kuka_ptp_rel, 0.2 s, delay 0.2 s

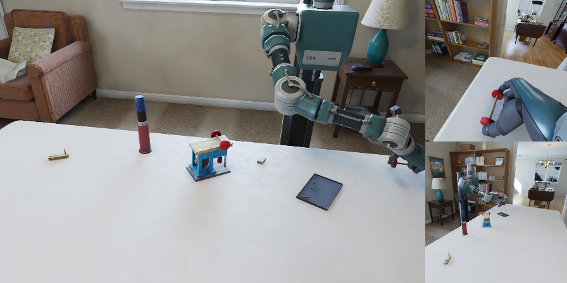R joints 63 -7 -86 63 103 -57 -19, 383 305 36, -50 4 -87, 8 100 0, 53, tips 15 0 125, 15 92 125, 6 44 65, -10 42 58, -21 41 52. Torso joints 650. Base. Camera 1394 -205 662, -85 -12 -51, -15 99 1

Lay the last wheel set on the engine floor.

PTP_REL {A1 4.78, A2 2.26, A3 -0.09, A4 5.62, A5 1.08, A6 0.58, A7 5.71}
GRIP(38.3)
